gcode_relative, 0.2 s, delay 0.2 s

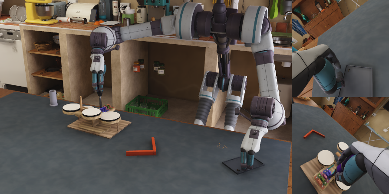R 642 -458 952, 1 2 -100, 94 35 1, 24, tips 21 37 153, 34 80 154, 9 82 154. L 793 325 788, 0 0 -100, -100 -3 0, 3, tips 24 -42 133, 27 -75 136, 8 -54 93. Base. Camera 2017 472 1547, -84 -41 -37, -44 90 0

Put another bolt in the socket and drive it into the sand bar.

T1 G91 G1 X-0.4 Y-0.1 Z1.6 A0.0 B0.0 C0.0 S9.5
T2 G91 G1 X0.0 Y0.0 Z0.0 A0.0 B0.0 C0.0 S2.6
